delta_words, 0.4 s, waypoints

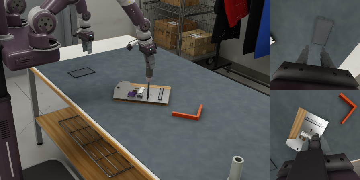R 96 640 1559, 23 97 10, 44 -1 -90, 36. L -275 694 1893, 4 100 4, -67 0 74, 40. Base. Camera 845, 1 45 89, 100 -2 0

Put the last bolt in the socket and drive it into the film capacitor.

R down 4 away 1 tipaway 0 close 10 L right 0 B500500500
